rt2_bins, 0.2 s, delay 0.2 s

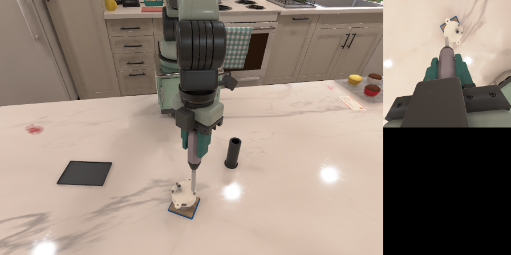R 505 -69 253, 0 0 -100, -77 -63 0, 32. Camera 847 -150 596, -76 16 -63, 19 98 2

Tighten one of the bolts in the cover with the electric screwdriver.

0 128 130 125 128 128 128 213
